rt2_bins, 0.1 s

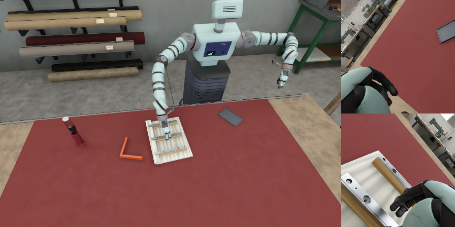R 684 -448 44, 1 1 -100, 99 11 1, 24, tips 12 21 104, 20 58 106, 6 58 105. L 469 342 172, 0 0 -100, -94 35 0, 18, tips 14 -18 90, 14 -61 91, 5 -36 62. Base. Camera 1328 -528 981, -66 10 -75, 14 99 1

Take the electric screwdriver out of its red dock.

0 128 128 128 128 128 128 178 128 128 128 128 128 128 128 128 128 128 128 128 128 128 128 198 128 128 128 128 128 128 128 128 128 128 128 128
